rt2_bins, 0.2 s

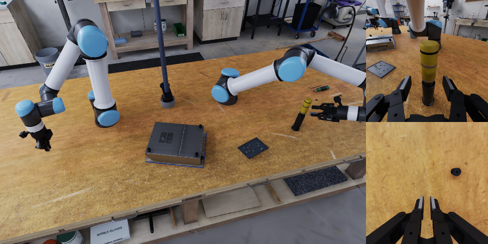R 277 -723 72, -2 -6 -100, -98 18 1, 12. L 489 746 170, -68 -67 -30, -70 71 0, 62. Camera 1235 -184 999, -71 17 -69, 25 97 -2

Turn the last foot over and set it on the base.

0 124 126 128 122 130 114 218 128 128 128 128 128 128 70
